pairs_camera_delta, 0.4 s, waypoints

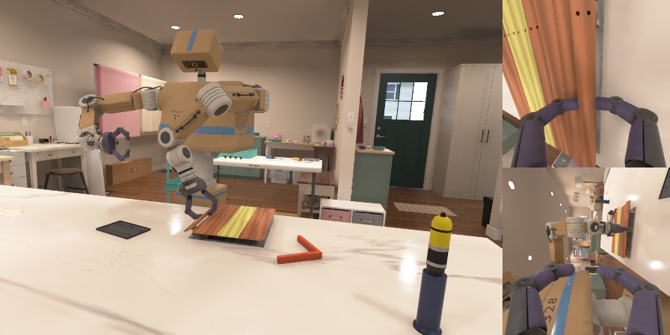R -483 -89 1199, 91 10 -40, -4 99 16, 31, tips 0 -24 130, 0 23 130. L -157 176 1068, 40 91 5, -90 38 24, 17, tips 0 18 129, 0 -16 130. Base. Camera 378, 4 -99 -16

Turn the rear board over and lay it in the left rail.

R: position x=+0 y=+0 z=+0 rotation rx=-0.1 ry=+0.2 rz=+0.0 thumb thumb_x=+0 thumb_y=+0 thumb_z=+0 index index_x=+0 index_y=+1 index_z=+0 | L: position x=+0 y=+1 z=-1 rotation rx=+0.0 ry=-0.2 rz=+0.5 grip=+4 thumb thumb_x=+0 thumb_y=+3 thumb_z=+0 index index_x=+0 index_y=-3 index_z=+0 | base forward=+0 left=-1 turn_left=+0.0
